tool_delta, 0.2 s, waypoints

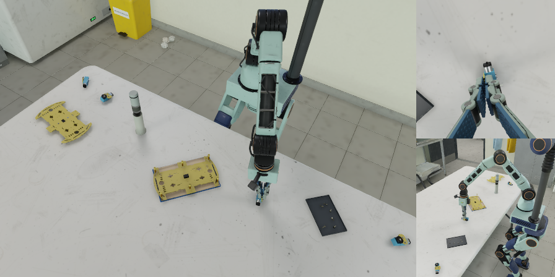R 231 1010 576, 14 99 -2, -95 14 27, 2. Base. Camera 1830, 3 77 63, 100 -3 0

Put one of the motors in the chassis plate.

R487574467491489534498
